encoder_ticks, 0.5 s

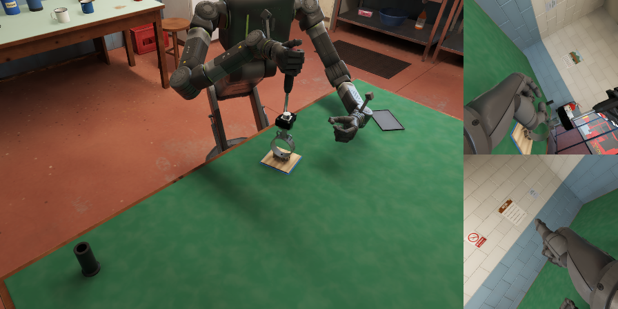R joints 62 30 -48 118 0 -59 141, 584 -42 405, 59 81 3, 80 -59 8, 0, tips 66 95 80, 22 38 66, 5 35 62, -11 34 62, -29 46 73. L joints 40 20 -31 62 140 -44 -6, 608 57 150, -10 -97 23, -99 10 1, 4, tips 18 -34 106, 18 -61 108, 6 -44 74, -10 -40 66, -21 -39 60. Torso joints 248. Base. Camera 1429 -578 835, -73 24 -64, 31 95 0
2753,2394,1505,3386,2049,1379,3656,0,66,95,80,22,38,66,5,35,62,-11,34,62,-29,46,73,2505,2273,1696,2757,3639,1547,1983,4,18,-34,106,18,-61,108,6,-44,74,-10,-40,66,-21,-39,60,248,0,0,2048

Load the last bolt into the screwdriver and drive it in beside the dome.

2746,2394,1503,3385,2044,1383,3655,0,64,96,80,22,40,64,5,38,59,-12,37,60,-29,46,72,2506,2272,1696,2755,3639,1546,1983,3,18,-34,106,18,-61,108,6,-43,74,-10,-41,66,-21,-39,60,248,0,0,2048
